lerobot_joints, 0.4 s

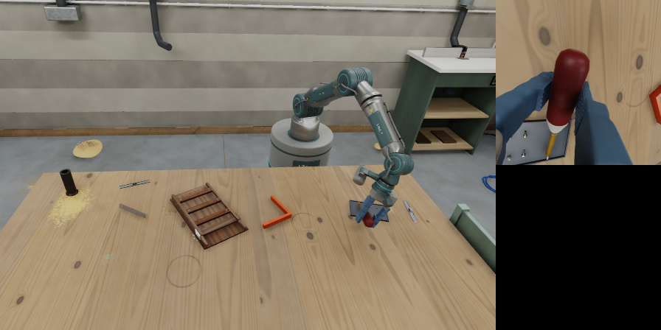R joints -12 48 74 -26 60 -132, 707 53 819, 9 -36 -93, -38 -87 30, 32. Torso joints 55. Base. Camera 1542 -480 1654, -82 10 -56, 10 99 3
{"j1.pos": -12.3, "j2.pos": 48.4, "j3.pos": 74.0, "j4.pos": -25.8, "j5.pos": 59.6, "j6.pos": -132.4, "grip.pos": 36, "t1.pos": 54.6, "forward.pos": 0.0, "left.pos": 0.0, "turn_left.pos": 0.0}

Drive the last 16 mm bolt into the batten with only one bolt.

{"j1.pos": -11.2, "j2.pos": 47.3, "j3.pos": 75.6, "j4.pos": -23.2, "j5.pos": 56.6, "j6.pos": -135.0, "grip.pos": 25, "t1.pos": 54.6, "forward.pos": 0.0, "left.pos": 0.0, "turn_left.pos": 0.0}
